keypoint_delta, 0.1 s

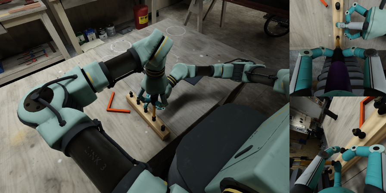R -17 559 385, -73 37 -57, 30 93 23, 10, tips 0 0 147, 17 10 109, -16 10 108. L 17 450 331, -1 100 0, 39 0 92, 24, tips 0 21 132, 17 -10 133, -16 -10 133. Base. Camera 661, -4 78 62, 100 5 0

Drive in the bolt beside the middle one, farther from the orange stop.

R500500500499496499502504501i500500500m500500500 L500501498495499487507499514t500490494i486509490m511505494 B500500500
